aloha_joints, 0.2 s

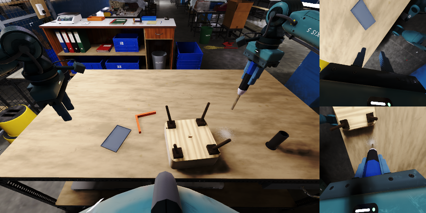R joints 97 42 -85 64 -89 102 -78, 572 -326 344, 0 1 -100, 98 18 0, 31. L joints 76 66 -61 114 -89 107 -23, 402 309 312, 0 0 -100, -94 -34 0, 40. Torso joints 443. Base. Head 2 43. Camera 113 1 616, 73 3 -68, 4 -100 0
[1.325, 1.152, -1.071, 1.990, -1.551, 1.863, -0.404, 0.36, 1.702, 0.727, -1.479, 1.113, -1.554, 1.772, -1.356, 0.29, 0.443, 0.000, 0.000, 0.000, 0.036, 0.752]

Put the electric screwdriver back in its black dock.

[1.324, 1.156, -1.070, 1.991, -1.550, 1.861, -0.407, 0.36, 1.704, 0.727, -1.478, 1.118, -1.553, 1.775, -1.351, 0.00, 0.443, 0.002, -0.011, 0.020, 0.039, 0.752]
